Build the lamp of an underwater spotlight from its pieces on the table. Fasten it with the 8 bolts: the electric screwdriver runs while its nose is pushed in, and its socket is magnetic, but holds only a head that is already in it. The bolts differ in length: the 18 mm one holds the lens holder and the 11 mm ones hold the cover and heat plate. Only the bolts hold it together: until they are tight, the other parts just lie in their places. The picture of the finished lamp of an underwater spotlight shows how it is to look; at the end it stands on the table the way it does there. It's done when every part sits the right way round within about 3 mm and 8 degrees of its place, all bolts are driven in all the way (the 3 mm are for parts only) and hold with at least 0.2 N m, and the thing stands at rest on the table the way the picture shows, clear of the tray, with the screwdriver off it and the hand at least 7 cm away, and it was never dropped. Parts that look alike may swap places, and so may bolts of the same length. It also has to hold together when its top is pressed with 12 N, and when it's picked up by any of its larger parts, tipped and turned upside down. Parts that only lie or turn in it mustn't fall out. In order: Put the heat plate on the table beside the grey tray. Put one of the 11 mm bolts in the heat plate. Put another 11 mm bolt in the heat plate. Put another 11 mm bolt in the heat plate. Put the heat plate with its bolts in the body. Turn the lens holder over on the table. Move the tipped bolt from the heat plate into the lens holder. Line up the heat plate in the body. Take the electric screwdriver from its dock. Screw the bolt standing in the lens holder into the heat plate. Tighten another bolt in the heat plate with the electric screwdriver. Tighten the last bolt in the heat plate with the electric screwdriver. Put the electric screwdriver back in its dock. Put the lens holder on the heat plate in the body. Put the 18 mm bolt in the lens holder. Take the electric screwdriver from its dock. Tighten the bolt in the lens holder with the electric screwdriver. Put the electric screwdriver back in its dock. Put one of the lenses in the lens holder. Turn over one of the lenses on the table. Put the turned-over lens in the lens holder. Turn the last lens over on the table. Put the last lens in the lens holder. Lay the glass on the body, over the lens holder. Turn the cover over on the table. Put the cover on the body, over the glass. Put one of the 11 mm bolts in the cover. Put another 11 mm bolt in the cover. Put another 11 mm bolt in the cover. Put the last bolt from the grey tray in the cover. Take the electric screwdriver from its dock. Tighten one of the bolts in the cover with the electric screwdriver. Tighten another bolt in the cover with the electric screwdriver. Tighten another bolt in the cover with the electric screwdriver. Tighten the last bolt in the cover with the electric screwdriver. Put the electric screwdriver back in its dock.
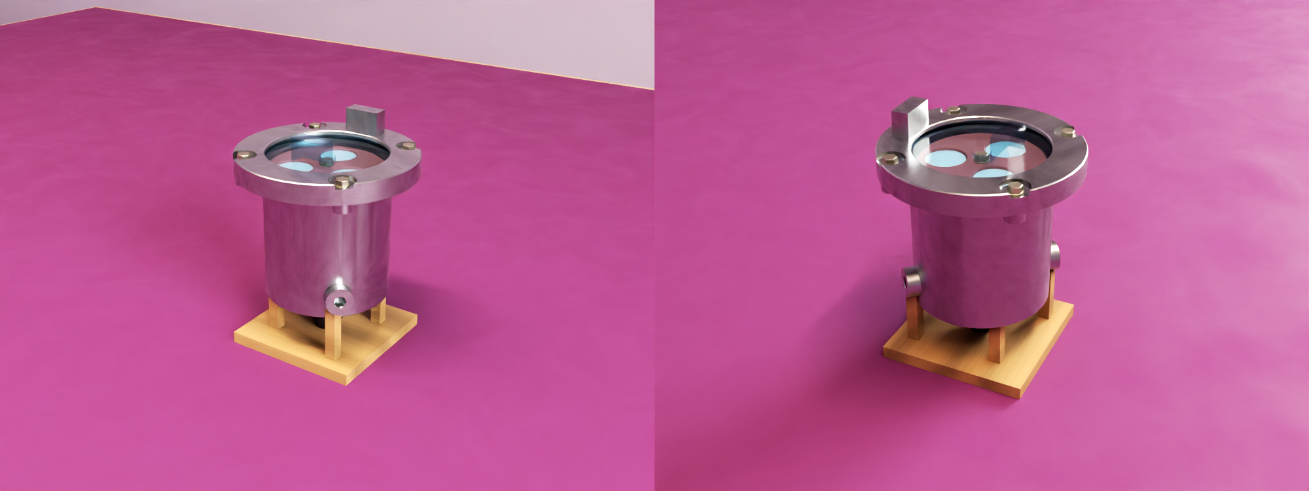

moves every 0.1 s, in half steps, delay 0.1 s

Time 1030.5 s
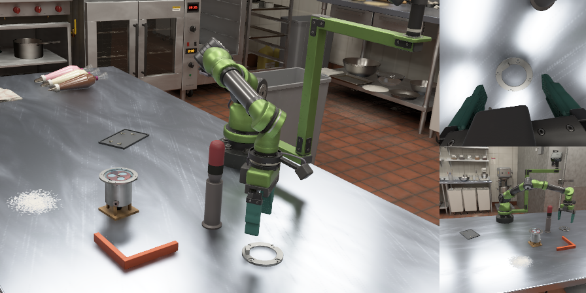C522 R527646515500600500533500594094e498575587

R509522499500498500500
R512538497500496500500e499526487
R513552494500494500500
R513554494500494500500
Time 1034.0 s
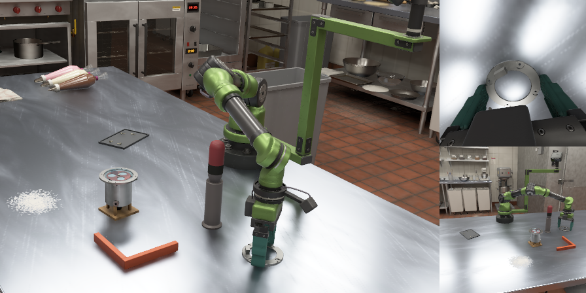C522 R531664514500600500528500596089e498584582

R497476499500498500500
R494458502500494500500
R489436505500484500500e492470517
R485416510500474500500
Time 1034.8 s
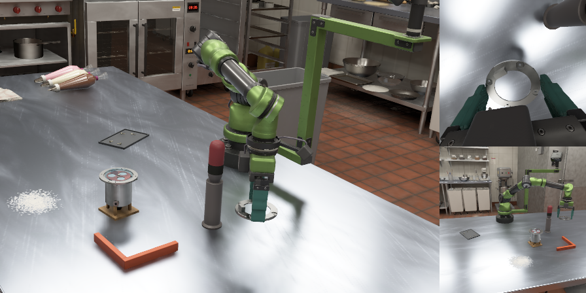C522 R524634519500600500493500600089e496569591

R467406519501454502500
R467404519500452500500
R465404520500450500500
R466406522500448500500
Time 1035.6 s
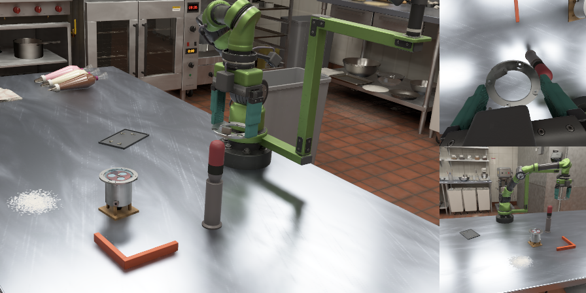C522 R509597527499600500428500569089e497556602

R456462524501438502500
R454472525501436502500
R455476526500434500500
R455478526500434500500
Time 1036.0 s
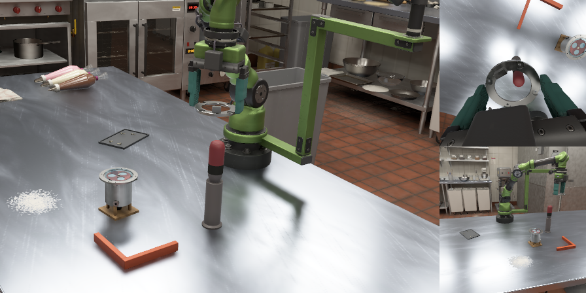C522 R499589533499600500404499527089e496553607

R457478525500434500500e486494519
R457476525501434502500
R455478526501434502500
R455480526500436500500
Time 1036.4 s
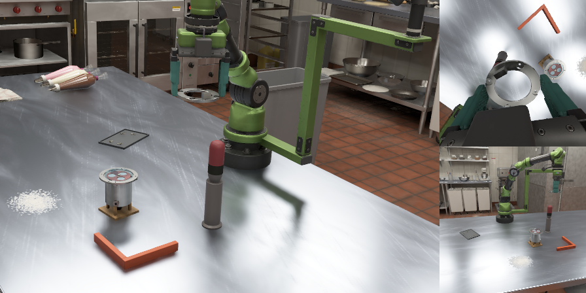C522 R490584539499600499403499477089e493551612

R455482526500436500500
R456484528500434500500
R455494526500434500500e481500519
R454510525501434502500
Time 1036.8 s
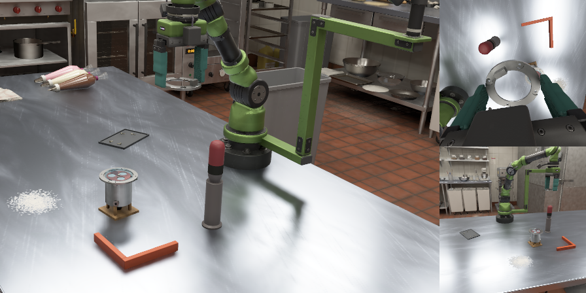C522 R479580545500600499425499434089e492549617

R456532524501434502500
R457550525500436500500
R455564526500436500500
R455572526500436500500e456516538
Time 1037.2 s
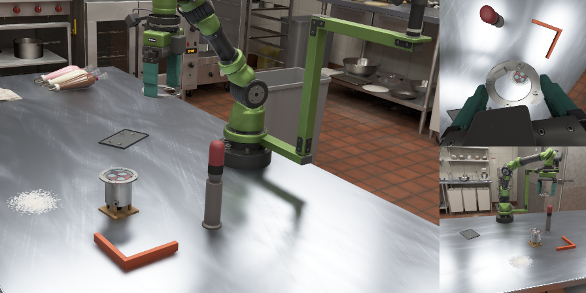C522 R469589550499600499466499406089e485550623

R458578527500436500500
R458584527500436500500
R461582525500442500500
R466574522500448500500
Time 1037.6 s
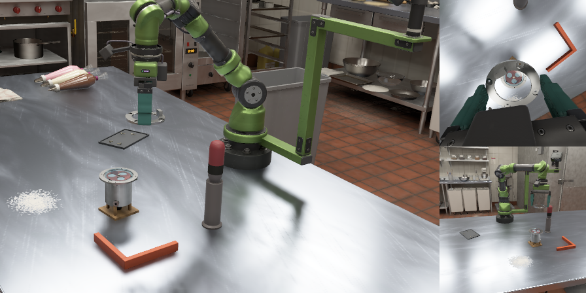C522 R460607556500600499515499401089e476554631

R475558516500460500500e470526517
R483538511500476500500
R492520505500488500500
hold
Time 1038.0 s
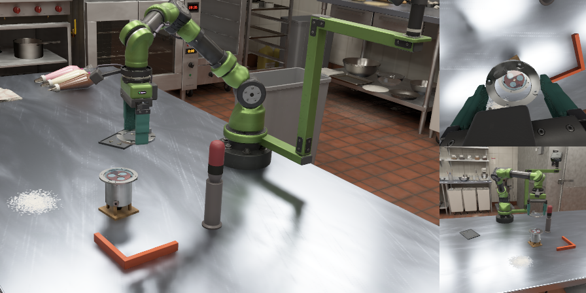C522 R455618559500600499540499408089e469559635

hold
R500498500
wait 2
R500498500500498500500
hold
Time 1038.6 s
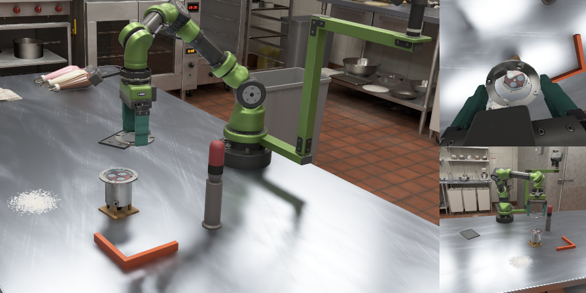C522 R455619559500600499541499409089e469559636

hold
R500500500
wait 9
R494506499
R488516496
R481532493
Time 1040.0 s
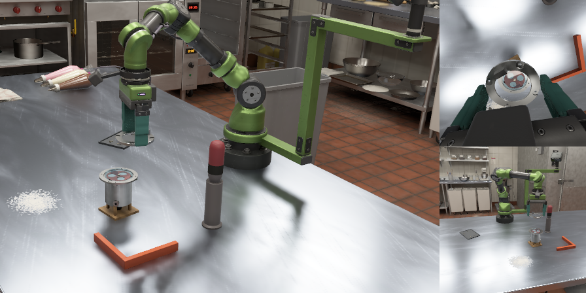C522 R454619559500600499542499409089e469559636

R476546489500502500500
R474550488
R472550487
R477546491e481532489
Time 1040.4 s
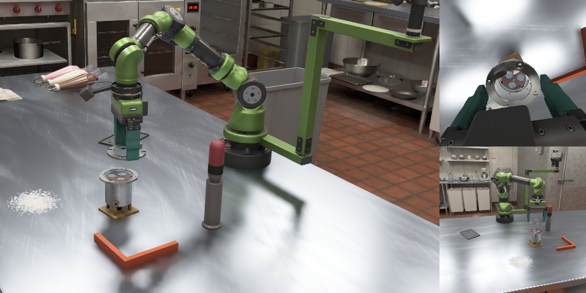C522 R449628557500600500541500409089e465564633

R487540494
R493530497
R499524498
R502516499
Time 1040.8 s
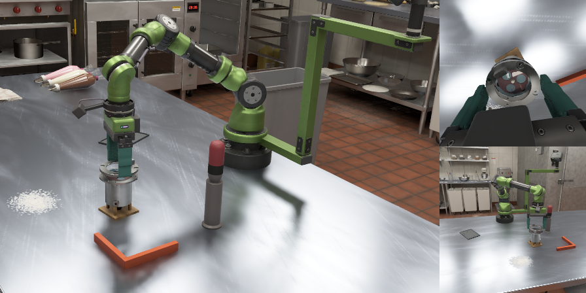C522 R446637555500600500541500409089e462570631

R500512500
R500508500
hold
R501506502
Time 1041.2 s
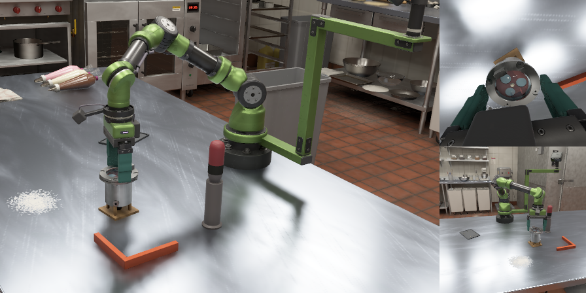C522 R446640555500600500541500409089e462571630

hold
hold
hold
hold
R502502499
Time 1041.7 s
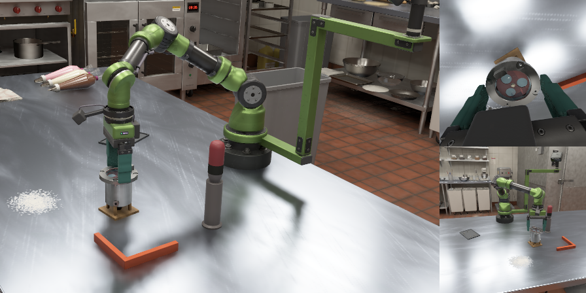C522 R446640555500600500541500409089e461571631

R502502499500498500500
R502502499500496500500
hold
R503500501500502500500
R503500501500504500500
R504500502501506497500
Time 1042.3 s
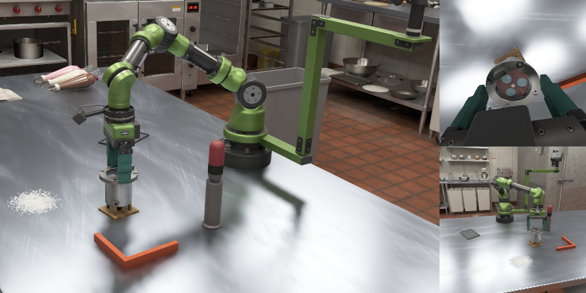C522 R446640555499600499541500409089e462570631

R501500502501504497500
R501500502500498500500
R498500501500494500500
R498500501502494499500
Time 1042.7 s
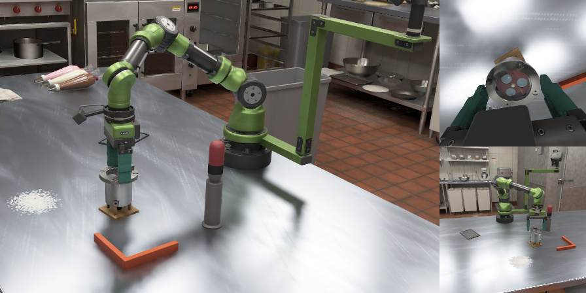C522 R446640555499600499541500409089e462570631

R497500499
R498500497500502500500
R500500496498504501500
R501500497498506501500
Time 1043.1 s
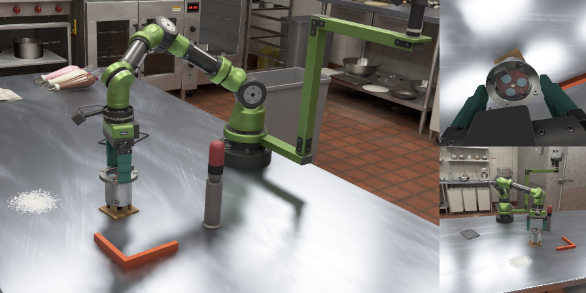C522 R446640555500600500541500409089e462571630

R501500497498502501500
R502502499500498500500
R500502500500496500500
hold
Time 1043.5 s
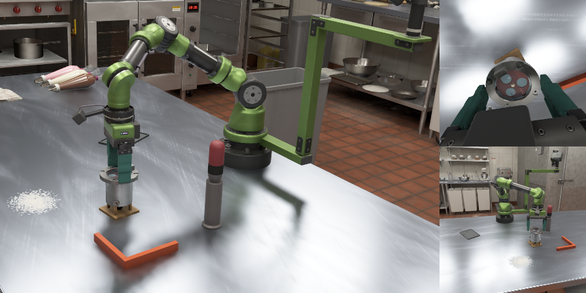C522 R446640555500600500540500408089e462570631

hold
hold
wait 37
R500502500500500500514
hold
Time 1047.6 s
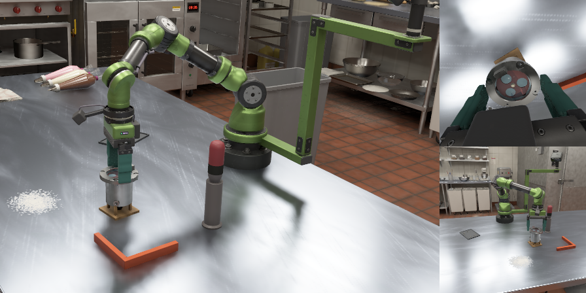C522 R446640555500600500541500409089e462570631

hold
hold
R500498500
R499490498
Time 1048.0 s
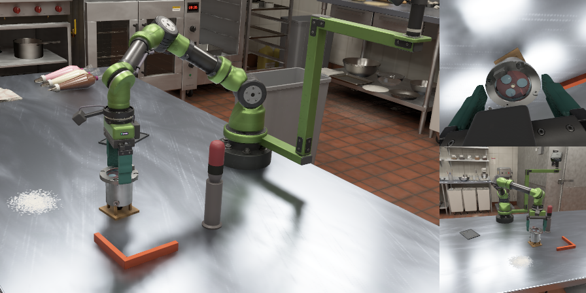C522 R446641555500600500541500409094e462571631

R498480501500502500500e500496504
R498470508500508500500
R497466521498522501494
R496466534499536503500
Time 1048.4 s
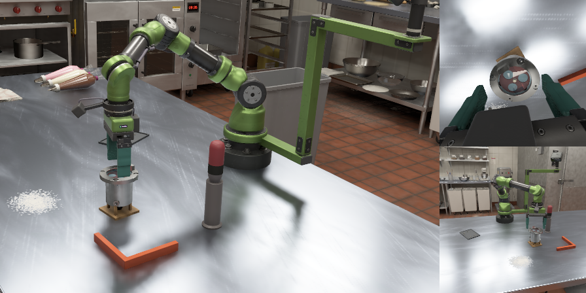C522 R446636557500600500536500407094e462569632

R491472549501548502487
R489480557501558502500e510476548
R488488560499564503493
R491492560499564503500
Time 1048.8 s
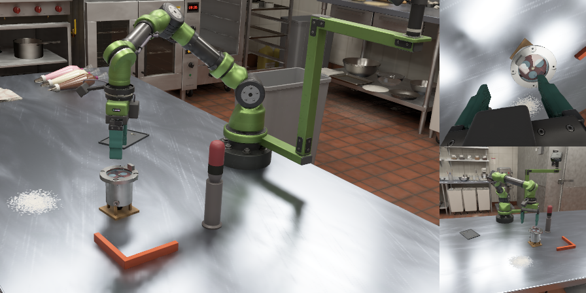C522 R444630568498600500497500400075e465563641

R492492562501564502494
R492492565502566503500e520478546
R490496566504566502493
R492500565503564501500
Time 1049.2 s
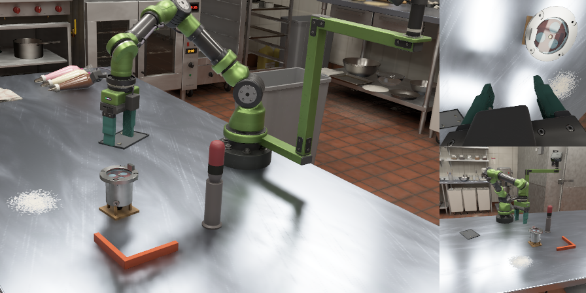C522 R442629582496600502449499414062e469558652

R491504563501564502494
R491508563504564502500
R491512563503564501493
R492512562503564501500e531478516
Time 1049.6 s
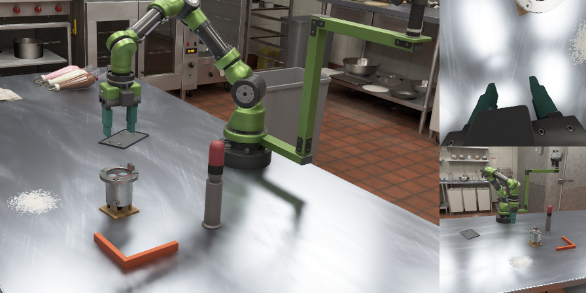C522 R440630596496600505415499448049e474553660

R491512563504566500493e544466498
R491512563504566500500e550462485
R492512565503564501494e549466480
R492510565503564501500e543472477
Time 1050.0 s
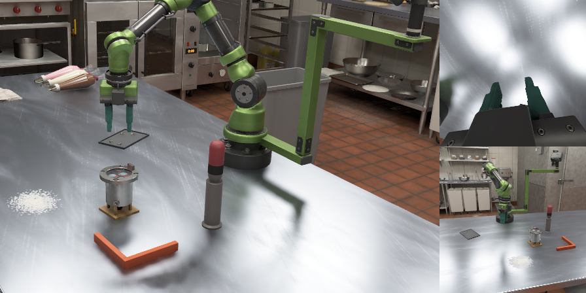C522 R438633610500600509400500496036e483547660

R493510564504564500491e534478476
R493510564504564500500e525484477
R493510564503564498500
R492514562502564499500e506498498
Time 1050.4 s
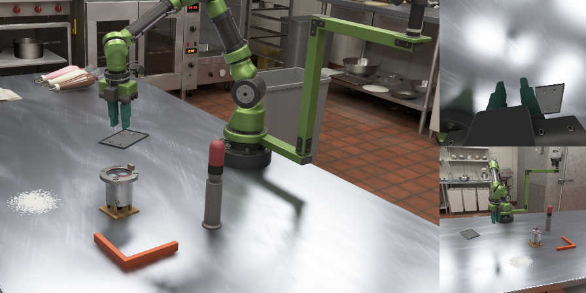C522 R436635625504599510410499544026e491542656

R492520562502564499500e500500496
R493522559503564498500
R493526559503564498500
R492530558502564496500
